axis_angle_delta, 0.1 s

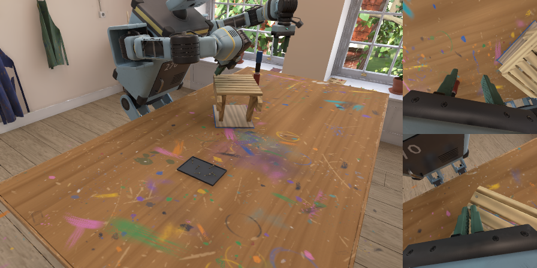R 330 41 199, -60 18 -78, 26 96 2, 6. L 520 320 282, 0 -1 -100, -49 -87 0, 52. Base. Camera 974 -1011 563, -50 71 -50, 81 58 2

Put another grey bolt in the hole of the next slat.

right position: 0.0 0.0 -0.1; gripper: 0.0
left position: 0.0 0.0 0.0
base: 0.0 0.0 0.0
